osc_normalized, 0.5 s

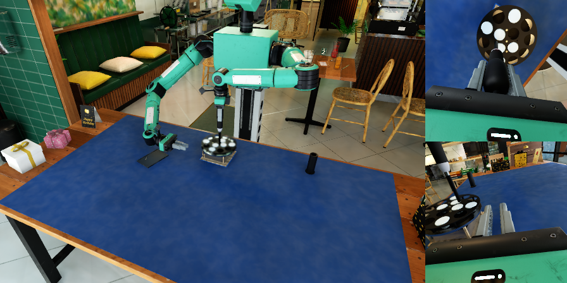R 597 -124 123, -2 100 -3, 100 2 0, 14. L 470 19 265, 1 -1 -100, -97 -25 -1, 35. Base. Camera 1598 478 915, -76 -34 -55, -40 91 0

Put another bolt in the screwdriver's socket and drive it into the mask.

[0.012, -0.091, -0.025, -0.157, -0.177, 0.022, 0.76, 0.003, -0.002, -0.009, 0.000, 0.000, 0.000, 1.00, 0.000, 0.000, 0.000]
